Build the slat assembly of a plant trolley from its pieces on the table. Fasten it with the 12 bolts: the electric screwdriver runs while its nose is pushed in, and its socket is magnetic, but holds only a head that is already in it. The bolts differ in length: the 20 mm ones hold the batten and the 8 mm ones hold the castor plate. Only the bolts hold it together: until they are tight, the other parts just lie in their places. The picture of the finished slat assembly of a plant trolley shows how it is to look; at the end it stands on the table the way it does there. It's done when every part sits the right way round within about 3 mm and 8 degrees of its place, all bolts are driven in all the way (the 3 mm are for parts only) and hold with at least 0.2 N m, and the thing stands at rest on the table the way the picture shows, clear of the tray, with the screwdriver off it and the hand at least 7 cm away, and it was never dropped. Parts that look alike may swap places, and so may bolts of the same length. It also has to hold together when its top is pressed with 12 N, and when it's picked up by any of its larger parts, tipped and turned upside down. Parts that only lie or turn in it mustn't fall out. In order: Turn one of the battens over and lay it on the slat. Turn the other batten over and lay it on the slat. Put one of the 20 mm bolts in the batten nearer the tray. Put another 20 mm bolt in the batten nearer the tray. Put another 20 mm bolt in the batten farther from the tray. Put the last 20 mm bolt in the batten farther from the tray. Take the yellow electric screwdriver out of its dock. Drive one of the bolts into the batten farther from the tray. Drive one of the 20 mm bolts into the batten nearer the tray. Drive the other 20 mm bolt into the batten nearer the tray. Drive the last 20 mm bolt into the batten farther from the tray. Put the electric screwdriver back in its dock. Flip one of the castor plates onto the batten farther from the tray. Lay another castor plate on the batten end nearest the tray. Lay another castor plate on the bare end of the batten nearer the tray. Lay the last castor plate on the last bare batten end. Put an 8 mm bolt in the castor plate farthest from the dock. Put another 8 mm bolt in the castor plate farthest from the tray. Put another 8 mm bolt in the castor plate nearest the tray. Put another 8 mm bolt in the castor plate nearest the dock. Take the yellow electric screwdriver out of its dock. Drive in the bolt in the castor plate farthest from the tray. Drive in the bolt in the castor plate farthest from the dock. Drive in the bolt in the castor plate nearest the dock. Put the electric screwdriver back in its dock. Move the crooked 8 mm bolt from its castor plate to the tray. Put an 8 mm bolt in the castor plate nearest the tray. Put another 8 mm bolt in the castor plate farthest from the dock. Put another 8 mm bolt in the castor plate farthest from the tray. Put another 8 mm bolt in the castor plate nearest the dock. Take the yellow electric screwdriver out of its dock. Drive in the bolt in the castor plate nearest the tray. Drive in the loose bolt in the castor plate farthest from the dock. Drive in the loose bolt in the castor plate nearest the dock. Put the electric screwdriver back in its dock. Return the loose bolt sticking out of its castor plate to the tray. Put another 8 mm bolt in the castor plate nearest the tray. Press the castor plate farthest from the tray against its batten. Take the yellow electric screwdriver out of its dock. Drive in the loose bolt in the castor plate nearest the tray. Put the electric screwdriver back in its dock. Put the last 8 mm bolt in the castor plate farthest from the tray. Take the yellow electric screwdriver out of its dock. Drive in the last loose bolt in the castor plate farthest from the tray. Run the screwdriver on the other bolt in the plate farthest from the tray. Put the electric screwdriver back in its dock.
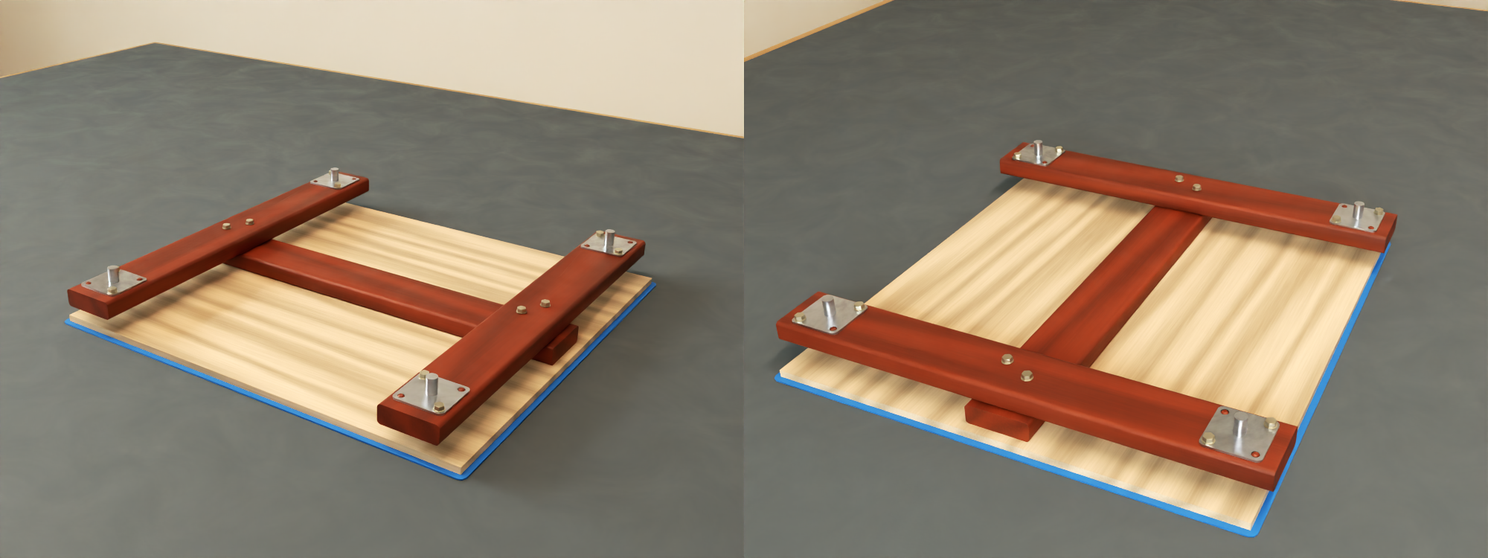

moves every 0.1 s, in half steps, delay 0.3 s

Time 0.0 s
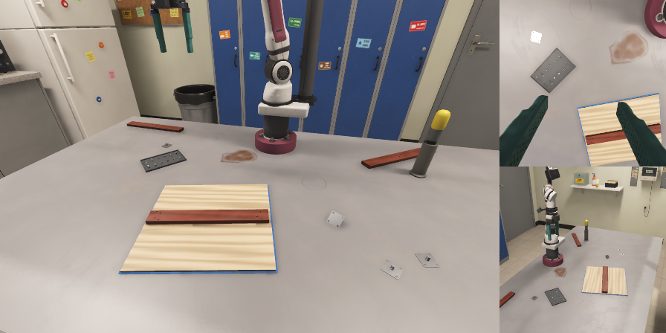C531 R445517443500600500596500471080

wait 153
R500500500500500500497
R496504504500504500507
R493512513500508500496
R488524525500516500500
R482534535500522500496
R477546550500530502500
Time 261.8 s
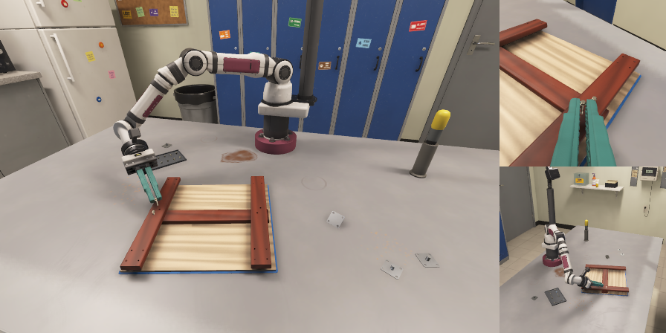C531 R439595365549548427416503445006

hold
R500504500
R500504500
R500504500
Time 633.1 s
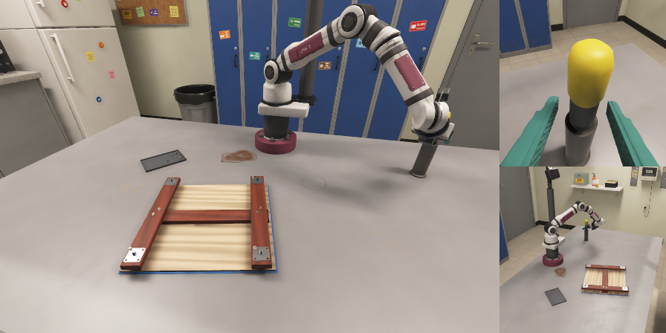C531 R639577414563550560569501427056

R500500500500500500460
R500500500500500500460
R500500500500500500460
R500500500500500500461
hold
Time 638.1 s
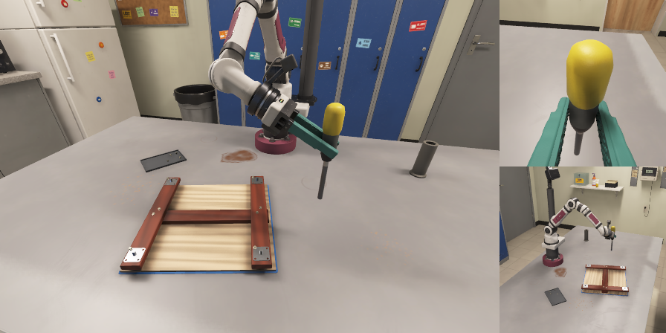C531 R535553346580550467461502408029

R408524448500528502500
R425526457498524500500
R442524468498520500500
R456522477500516500500
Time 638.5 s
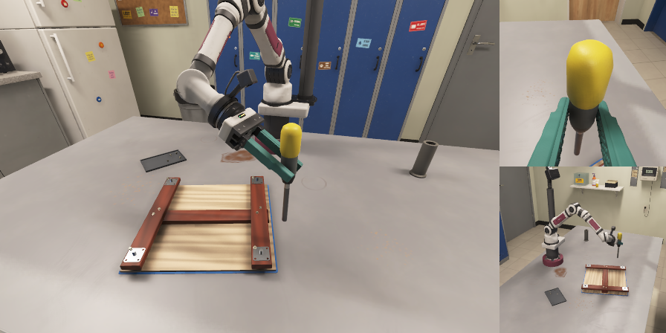C531 R515558334571550451442501418029

R475518486
R487514493500504502500
R496510498
R498506498
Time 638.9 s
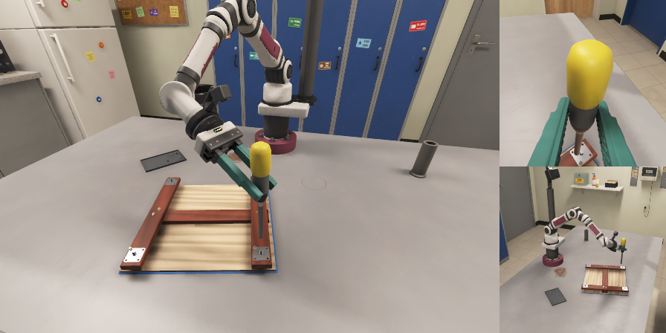C531 R505562329566550444434501425029

hold
hold
hold
hold
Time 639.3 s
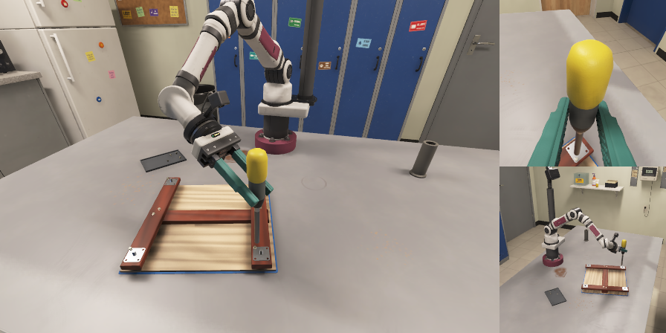C531 R505564328565551443434501425029

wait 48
R500500500
R498504502
R496508502
R496510504
R496510504
R496510504
R496508502
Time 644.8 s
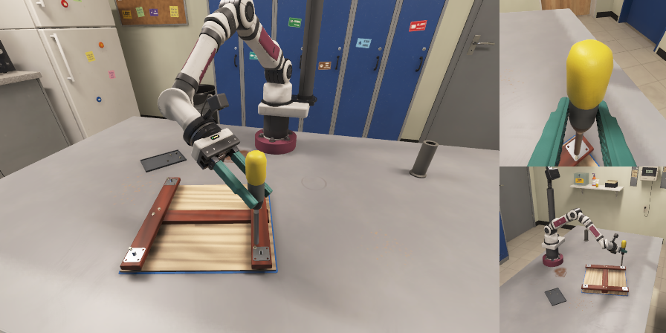C531 R504565329565551443434501425029

R498506502
R500506500
R500504500
R500502500
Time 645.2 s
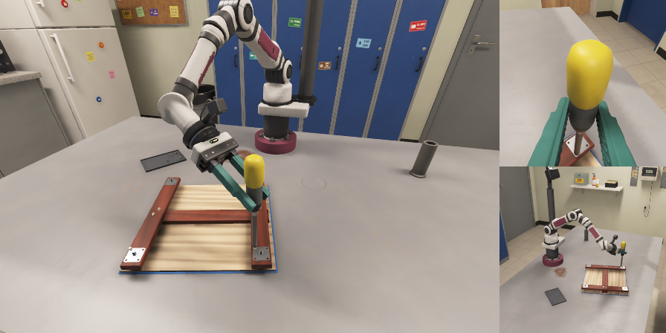C531 R503567329565551443434501425029

R500502500
R500504500
R500504500
R502506500
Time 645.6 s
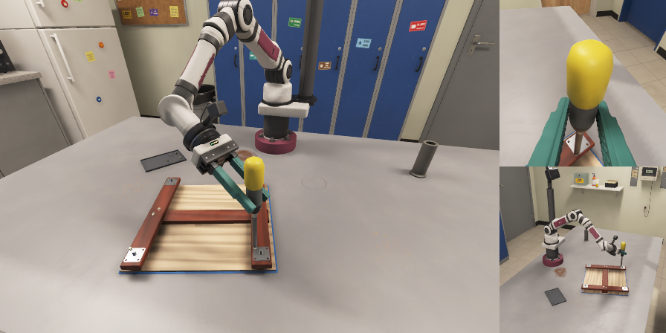C531 R503568330565551443434501425029

R502508500500500500500
R502510500
R502510500
R502510500
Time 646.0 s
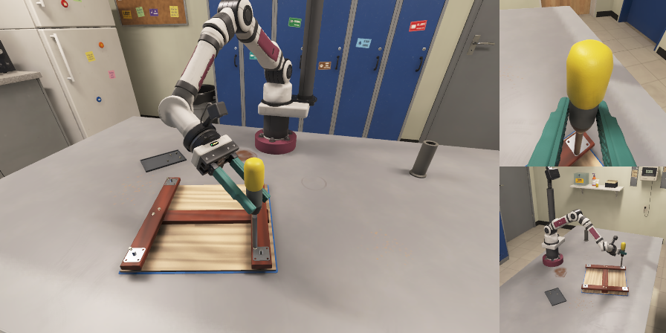C531 R504569329565550443434501425029

hold
R500506500
hold
R500506502
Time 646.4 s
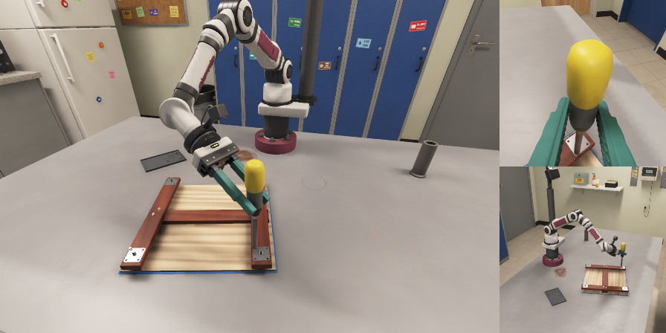C531 R504570329565550443434501425029

hold
hold
hold
hold
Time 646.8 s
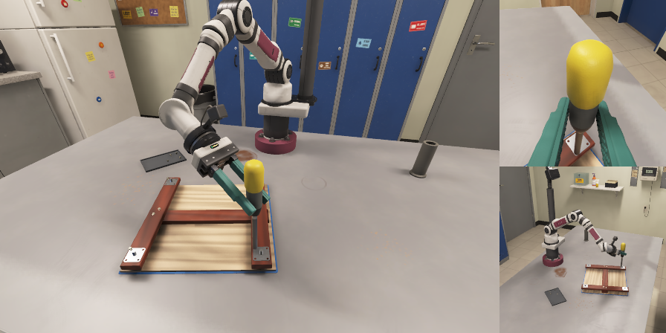C531 R503570329565550443434501425029

hold
R500508500
hold
hold
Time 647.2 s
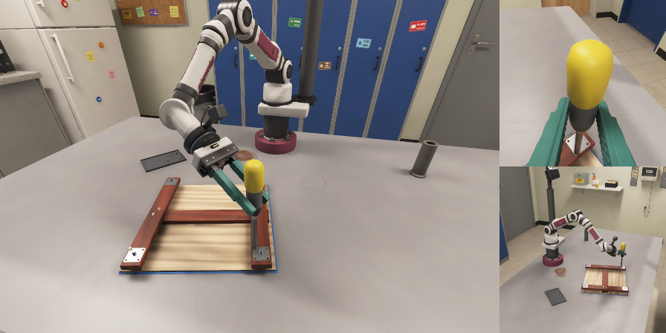C531 R504570329565550443434501425029

R502506500
hold
hold
R500508500
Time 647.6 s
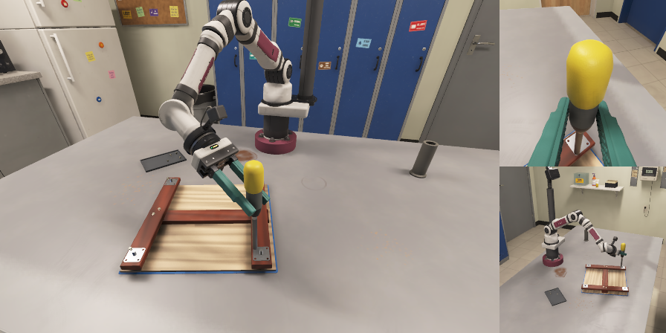C531 R503570329565550443434501425029

hold
hold
hold
hold
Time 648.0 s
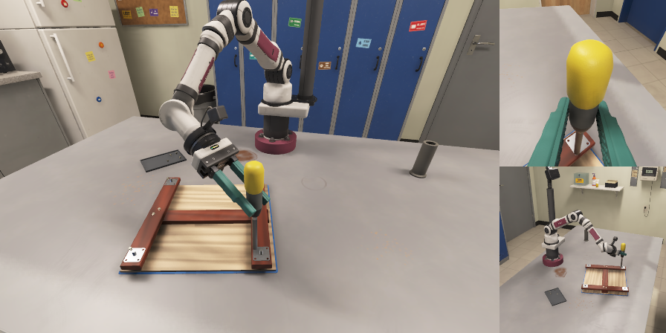C531 R503570329565550443434501425029

hold
R502506500
hold
hold
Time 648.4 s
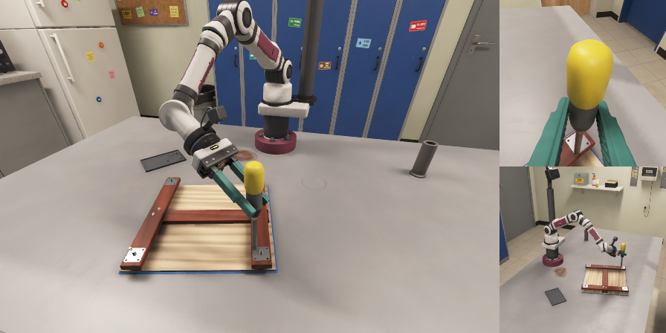C531 R503570329565550443434501425029

hold
hold
hold
hold
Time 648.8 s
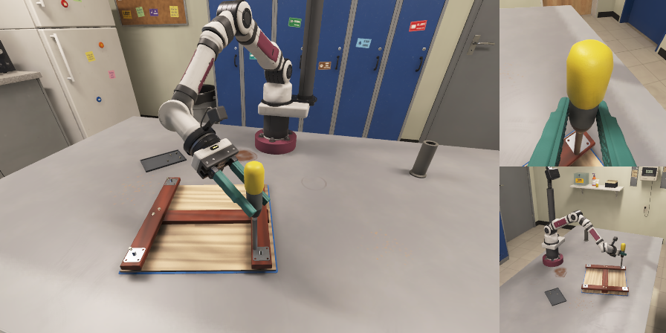C531 R504570329566550444435501424029

hold
hold
hold
hold
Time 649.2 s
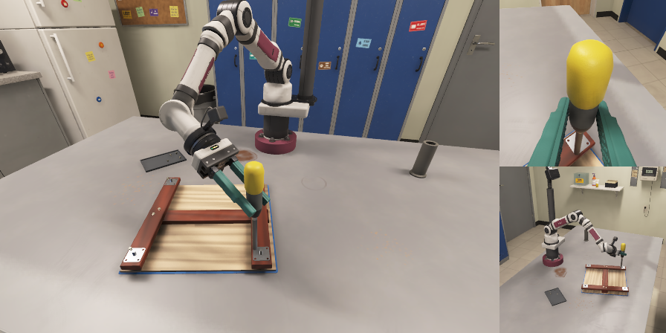C531 R504570329565550443434501425029

hold
hold
hold
R502504500
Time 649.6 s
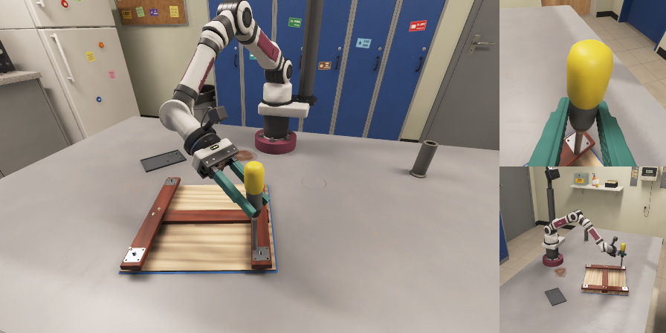C531 R504570329565550443434501425029

R502500500
R498492500500502500500
R492484501500504500500
R478472496500508500500
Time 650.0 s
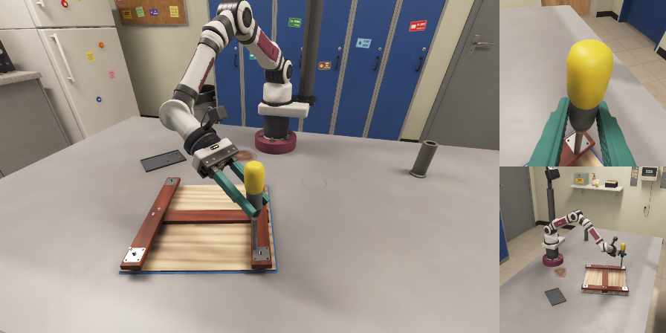C531 R504570329565550443434501425029

R459468493500514500500
R437470490500524500500
R415472492498532500500
R397478495498538500500
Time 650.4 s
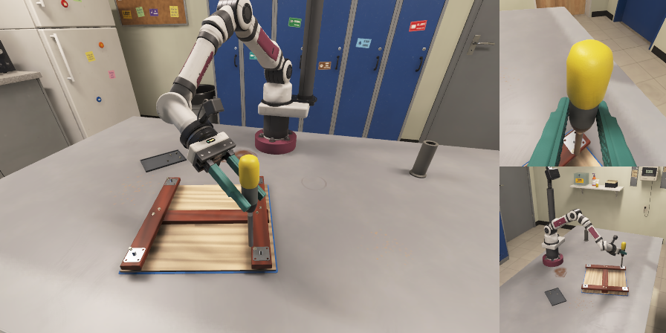C531 R499565329561550439429501429029

R385484496500542500500
R379488494500546500500
R375490493500548502500
R371494495500548502500
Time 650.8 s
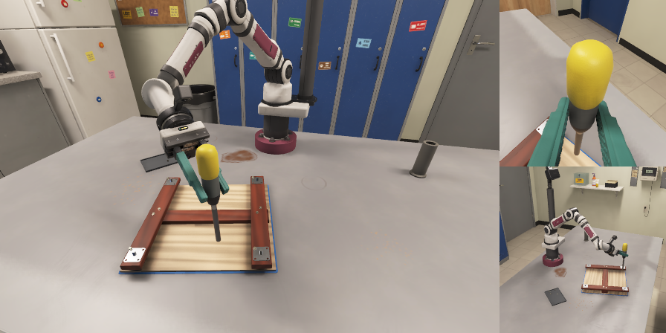C531 R478561327544550425413501450029

R375500497498546502500
R390506498498540500500
R410510498500534500500
R434514499500528500500
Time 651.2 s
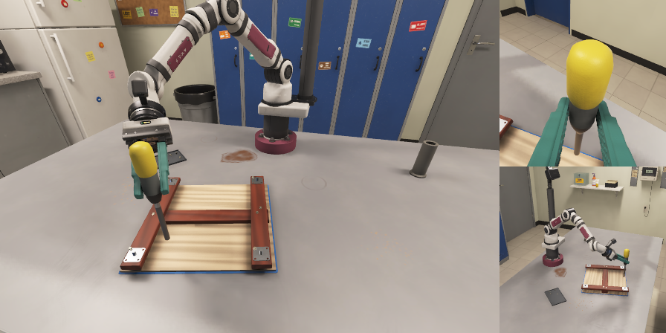C531 R455560327520550416403501477029

R452512499498520502500
R472510502500512502500
R488508501
R498504500500502500500
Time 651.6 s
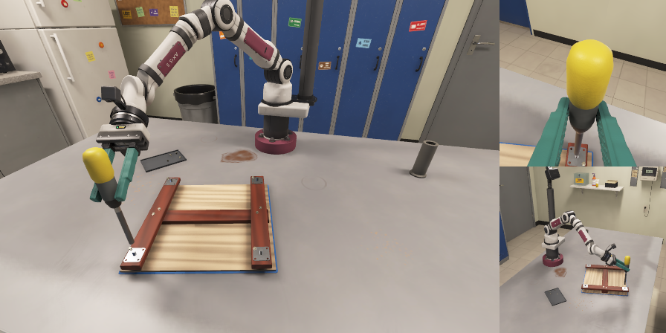C531 R437562326500549413400501501029

R500502500
hold
hold
hold
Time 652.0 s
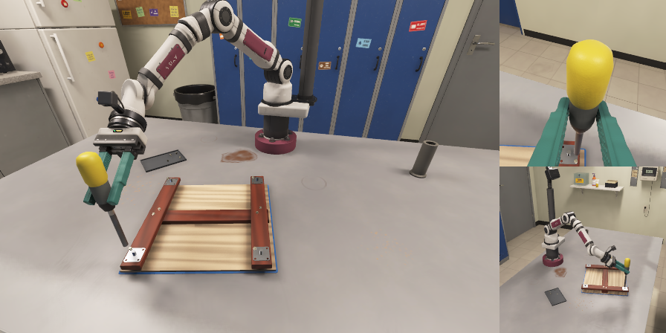C531 R435564326498550413400501503029

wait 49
R500500502
R498502504498500498500
R496504506
R497506508498500496500
R497506508498500496500
R497506508496500496500
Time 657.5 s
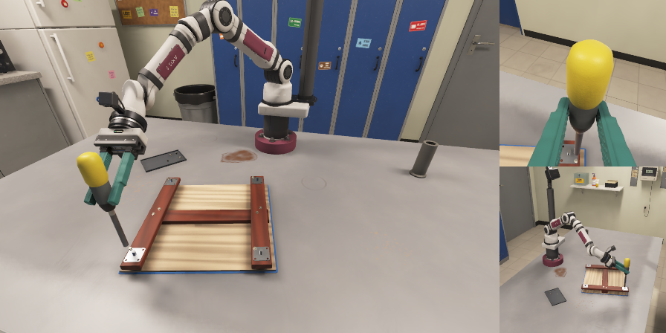C531 R435564327498549413400501503029

R497506508
R497506508498500496500
R496506506498500496500
R496508504
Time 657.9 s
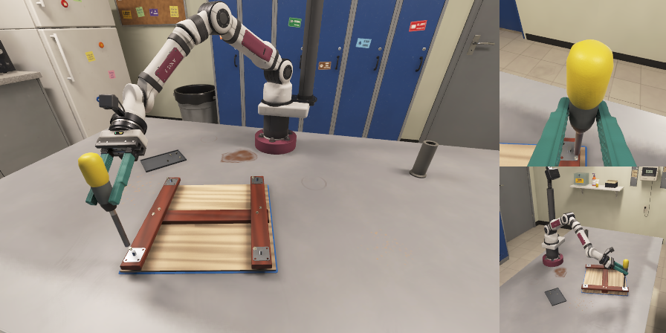C531 R434565328499547412400504503029

R498506502498500500500
R500504500
R500504498
R500504500
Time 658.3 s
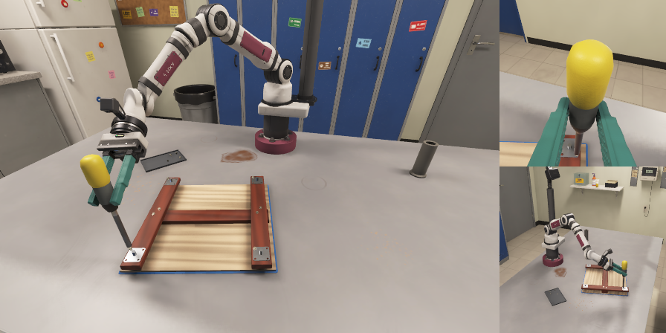C531 R434567330500546411400506503029

R502504500
hold
R502508500
R502510500
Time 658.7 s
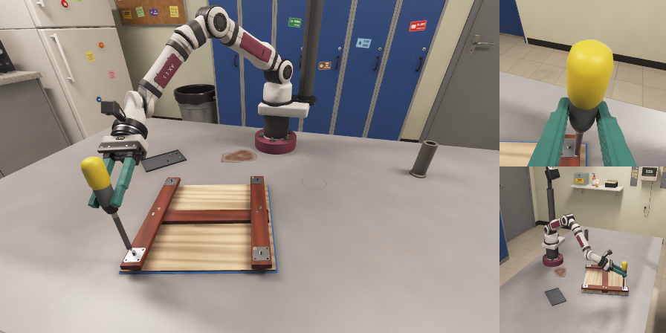C531 R434568330500545411400506503029

R504510498502500500500
R504510496
R506510496504500502500
R508510495
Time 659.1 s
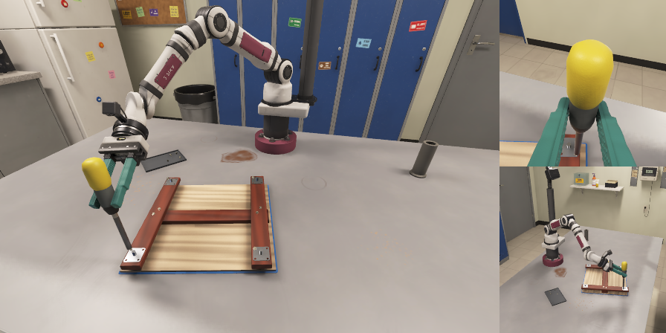C531 R434568330500545411400505503029

R506508496502500504500
R506506496504500504500
R504508496504500504500
R504508498
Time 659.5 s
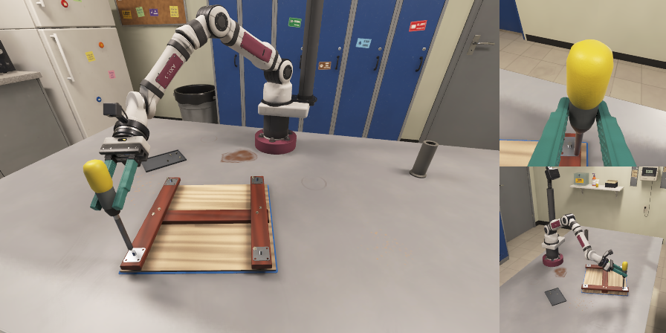C531 R435569329499547412400504503029

R502508498502500502500
hold
hold
hold
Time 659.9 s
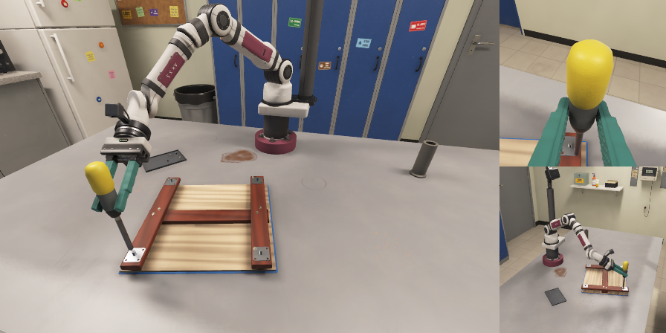C531 R435570328498549413400501504029

hold
R502506500
hold
hold
